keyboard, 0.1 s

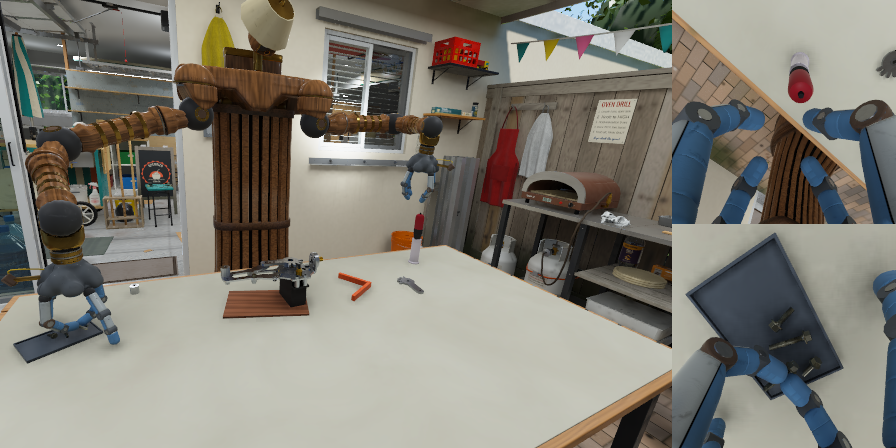R -607 520 727, 0 100 0, 33 0 94, 0, tips 0 -9 162, 120 0 175, 0 9 162, -119 0 175. L 357 245 1384, -5 99 13, 43 14 -89, 61, tips 0 40 179, 41 0 179, 0 -40 179, -41 0 179. Base. Camera 540, 2 27 96, 100 -7 0

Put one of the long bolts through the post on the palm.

R> r2 ring 1 0 1 L> x1
